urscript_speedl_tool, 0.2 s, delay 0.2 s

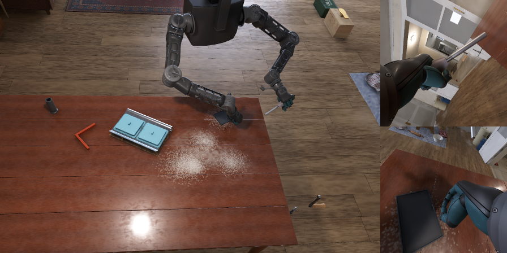R 378 1387 1092, -19 95 26, 95 25 -20, 0, tips 18 39 106, 20 52 108, 7 44 66, -10 41 59. L 697 1255 1096, 57 73 -37, -5 48 88, 0, tips 36 -63 103, 19 -35 72, 6 -34 71, -9 -30 65. Base. Camera 1419, 6 80 59, 100 -8 0

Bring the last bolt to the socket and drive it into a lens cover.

speedl(in_tool([-0.010, 0.174, -0.037, -0.65, 0.31, 1.31]), a=5) # right
rq_move(255) # right
set_thumb([0.000, 0.000, 0.000]) # right
set_index([0.000, 0.000, 0.000]) # right
set_middle([0.000, 0.000, 0.000]) # right
set_ring([0.000, 0.000, 0.000]) # right
speedl(in_tool([0.000, 0.000, 0.000, 0.00, 0.00, 0.00]), a=5) # left
rq_move(255) # left
set_thumb([0.000, 0.000, 0.000]) # left
set_index([0.000, 0.000, 0.000]) # left
set_middle([-0.007, 0.000, 0.000]) # left
set_ring([0.000, 0.000, 0.000]) # left
set_base([0.000, 0.000, 0.00])
